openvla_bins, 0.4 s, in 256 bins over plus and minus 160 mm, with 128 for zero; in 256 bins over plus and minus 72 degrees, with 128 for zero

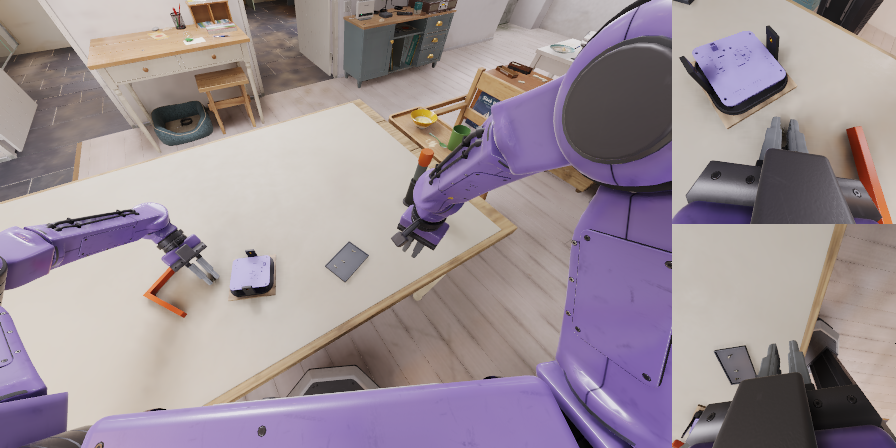R 195 64 625, 0 59 81, 77 52 -38, 16. L -347 150 677, 58 76 30, -60 65 -48, 12. Base. Camera 652, 0 -59 -80

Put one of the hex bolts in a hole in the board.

128 128 128 128 128 128 44 128 128 128 128 128 128 0 128 128 128
